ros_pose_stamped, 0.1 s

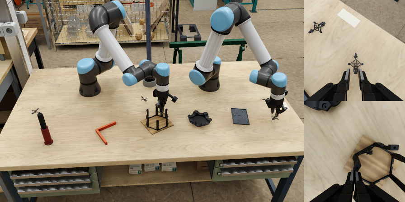R 380 53 73, 1 -1 -100, 85 -53 2, 2. L 440 731 60, -17 23 -96, 81 59 0, 20. Camera 1720 -78 1168, -79 4 -61, 6 100 -1
right_pose: {position: {x: 0.3805, y: 0.0534, z: 0.0728}, orientation: {x: 0.875, y: 0.484, z: 0.003, w: 0.009}}
right_gripper: {position: 0.0016}
left_pose: {position: {x: 0.4400, y: 0.7306, z: 0.0599}, orientation: {x: -0.446, y: -0.883, z: -0.065, w: 0.131}}
left_gripper: {position: 0.0200}

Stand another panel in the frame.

right_pose: {position: {x: 0.3804, y: 0.0524, z: 0.0698}, orientation: {x: 0.875, y: 0.483, z: 0.002, w: 0.011}}
right_gripper: {position: 0.0002}
